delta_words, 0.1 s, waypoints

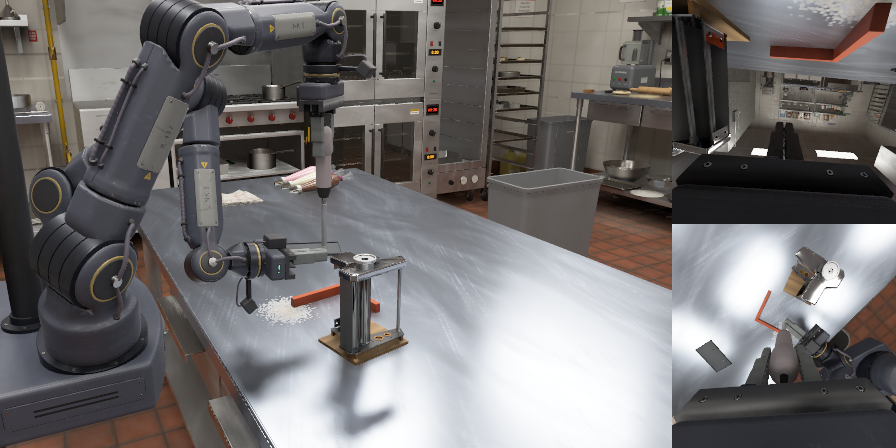R -25 190 1088, 0 100 0, -34 0 -94, 35. L -33 398 1080, 89 9 44, -44 1 90, 2. Base. Camera 529, 0 30 96, 100 0 0

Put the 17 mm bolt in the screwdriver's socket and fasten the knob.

R right 4 down 1 near 5 tipaway 0 close 10 L away 1 tipaway 0 close 2 B500500500
